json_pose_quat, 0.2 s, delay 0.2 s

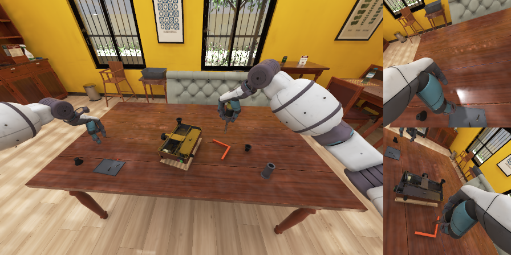R 758 -184 306, 2 -12 -99, 74 67 -7, 22, tips 22 31 152, 34 74 153, 9 73 154. L 770 528 160, -16 -23 -96, -94 -25 22, 40, tips 22 -13 154, 23 -92 154, 9 -54 85. Base. Head 0 38. Camera 216 0 663, 79 0 -62, 0 -100 0
{"right": {"position": [0.758, -0.184, 0.306], "rotation": [0.031, 0.405, 0.912, -0.050], "gripper": 0.022, "thumb": [0.022, 0.031, 0.152], "index": [0.034, 0.074, 0.153], "middle": [0.009, 0.073, 0.154]}, "left": {"position": [0.770, 0.528, 0.160], "rotation": [0.143, 0.789, -0.597, 0.006], "gripper": 0.040, "thumb": [0.022, -0.013, 0.154], "index": [0.023, -0.092, 0.154], "middle": [0.009, -0.054, 0.085]}, "base": [0.000, 0.000, 0.000], "head": [0.000, 0.664]}

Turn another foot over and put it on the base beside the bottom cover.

{"right": {"position": [0.756, -0.279, 0.320], "rotation": [0.027, 0.495, 0.867, -0.053], "gripper": 0.007, "thumb": [0.026, 0.052, 0.146], "index": [0.031, 0.062, 0.148], "middle": [0.008, 0.068, 0.152]}, "left": {"position": [0.766, 0.559, 0.149], "rotation": [0.051, 0.836, -0.540, -0.082], "gripper": 0.032, "thumb": [0.021, -0.021, 0.153], "index": [0.021, -0.095, 0.155], "middle": [0.009, -0.054, 0.086]}, "head": [-0.002, 0.666]}
